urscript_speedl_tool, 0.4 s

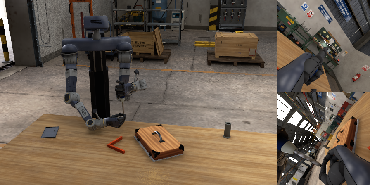R -104 828 1761, 76 -19 62, 63 -3 -78, 0, tips 18 39 106, 20 51 108, 7 45 63, -10 43 56, -22 42 51. L -184 631 1757, -100 0 -7, -7 12 99, 0, tips 64 -96 80, 22 -35 71, 5 -34 72, -11 -32 71, -29 -45 76. Base. Camera 946, 0 35 93, 100 1 0

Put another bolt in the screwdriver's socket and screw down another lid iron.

speedl(in_tool([0.000, 0.000, 0.000, 0.00, 0.00, 0.00]), a=5) # right
rq_move(255) # right
set_thumb([0.000, 0.000, 0.000]) # right
set_index([0.000, 0.000, 0.000]) # right
set_middle([0.000, 0.000, 0.000]) # right
set_ring([0.000, 0.000, 0.000]) # right
set_little([0.000, 0.000, 0.000]) # right
speedl(in_tool([-0.006, 0.000, 0.001, 0.00, 0.00, 0.00]), a=5) # left
rq_move(255) # left
set_thumb([0.000, 0.000, 0.000]) # left
set_index([0.000, 0.000, 0.000]) # left
set_middle([0.000, 0.000, 0.000]) # left
set_ring([0.000, 0.000, 0.000]) # left
set_little([0.000, 0.000, 0.000]) # left
set_base([0.000, 0.000, 0.000])
